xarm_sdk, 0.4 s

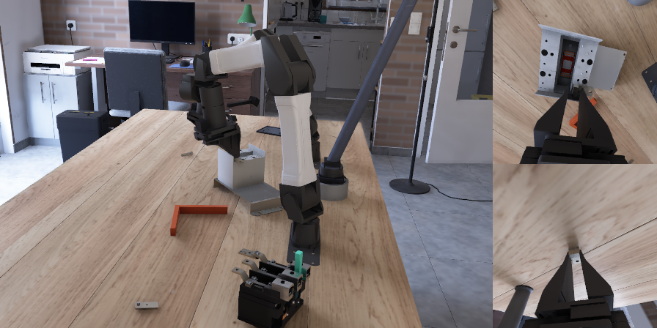R 419 -382 778, 16 -8 -98, 40 92 -1, 16. L 259 69 888, -13 -10 -99, -64 77 0, 21. Camera 65 1336 1302, 12 -94 -33, -99 -14 3
right.set_servo_cartesian([419.0, -382.4, 778.3, -179.3, 10.3, 156.6])
right.set_gripper_position(186)
left.set_servo_cartesian([259.3, 69.2, 888.0, 179.9, -9.6, -140.5])
left.set_gripper_position(235)

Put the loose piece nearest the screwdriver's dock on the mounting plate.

right.set_servo_cartesian([416.2, -381.8, 793.1, -179.4, 10.8, 156.5])
right.set_gripper_position(73)
left.set_servo_cartesian([258.6, 69.8, 897.5, 181.8, -9.1, -140.8])
